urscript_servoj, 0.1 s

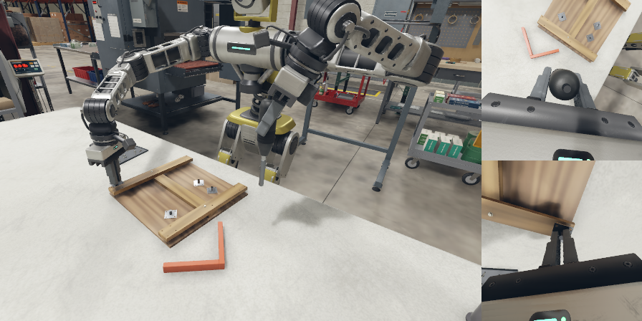R joints 75 19 -90 59 80 -78 -74, 554 -130 61, 0 0 -100, 91 42 0, 7. L joints 93 71 -77 99 111 -87 -45, 440 297 305, 11 -41 -90, -97 -25 0, 36. Torso joints 413. Base. Camera 857 522 481, -73 -49 -48, -58 82 4
servoj([1.3042, 0.3281, -1.5723, 1.0291, 1.3937, -1.3663, -1.2832]) # right
rq_move(240) # right
servoj([1.6165, 1.2417, -1.3410, 1.7313, 1.9445, -1.5271, -0.7784]) # left
rq_move(172) # left
set_torso([0.413])
set_base([0.000, 0.000, 0.0000])

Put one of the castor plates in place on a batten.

servoj([1.2917, 0.3236, -1.5738, 1.0145, 1.3861, -1.3532, -1.2938]) # right
rq_move(255) # right
servoj([1.6177, 1.2422, -1.3400, 1.7317, 1.9455, -1.5284, -0.7781]) # left
rq_move(195) # left
set_base([0.000, 0.000, 0.0001])
